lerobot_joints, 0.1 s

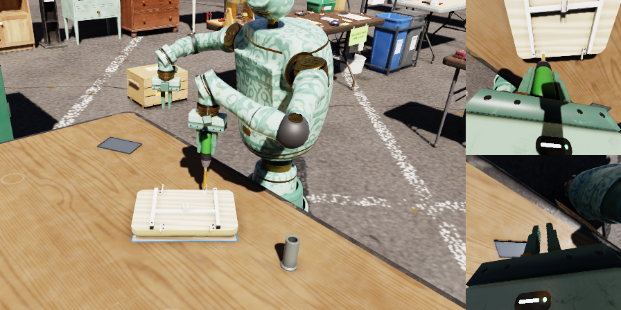R joints 34 73 -35 132 112 -116 29, 350 -332 131, -1 0 -100, -87 50 0, 14. L joints 81 50 -70 123 128 -126 -15, 417 205 198, 1 0 -100, 77 -64 1, 33. Torso joints 295. Base. Camera 963 1350 849, -43 -77 -47, -89 46 6
{"right_j1.pos": 34.4, "right_j2.pos": 72.7, "right_j3.pos": -34.7, "right_j4.pos": 132.0, "right_j5.pos": 111.7, "right_j6.pos": -116.1, "right_j7.pos": 28.6, "right_grip.pos": 13, "left_j1.pos": 80.5, "left_j2.pos": 49.7, "left_j3.pos": -69.5, "left_j4.pos": 122.5, "left_j5.pos": 127.6, "left_j6.pos": -126.3, "left_j7.pos": -15.2, "left_grip.pos": 30, "t1.pos": 294.5, "forward.pos": 0.0, "left.pos": 0.0, "turn_left.pos": 0.0}

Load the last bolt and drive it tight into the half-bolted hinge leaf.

{"right_j1.pos": 34.4, "right_j2.pos": 72.8, "right_j3.pos": -34.6, "right_j4.pos": 132.0, "right_j5.pos": 111.7, "right_j6.pos": -116.0, "right_j7.pos": 28.5, "right_grip.pos": 13, "left_j1.pos": 79.8, "left_j2.pos": 49.9, "left_j3.pos": -69.2, "left_j4.pos": 122.2, "left_j5.pos": 126.9, "left_j6.pos": -126.0, "left_j7.pos": -16.0, "left_grip.pos": 21, "t1.pos": 294.6, "forward.pos": -0.1, "left.pos": -0.2, "turn_left.pos": 0.0}
